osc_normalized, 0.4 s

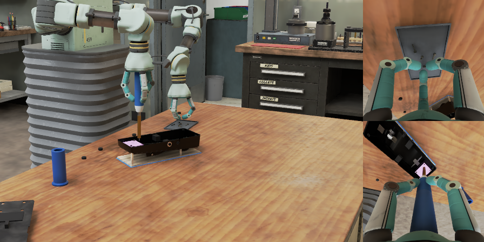R 559 -382 217, -1 1 -100, -25 -97 -1, 22, tips 0 -17 145, 18 4 145, -16 15 145. L 466 78 28, 10 -10 -99, 84 54 3, 12, tips 0 14 132, 12 -7 132, -12 -7 133. Base. Camera 1430 -1774 576, -44 86 -26, 89 46 0

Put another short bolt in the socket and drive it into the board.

[-0.001, 0.000, -0.001, 0.000, 0.000, 0.000, 0.90, 0.000, 0.000, 0.000, 0.000, 0.000, 0.000, 0.000, 0.000, 0.000, -0.004, 0.001, 0.003, 0.000, 0.000, 0.000, 0.83, 0.000, 0.000, 0.000, 0.000, 0.000, 0.000, 0.000, 0.000, 0.000, 0.000, 0.000, 0.000]
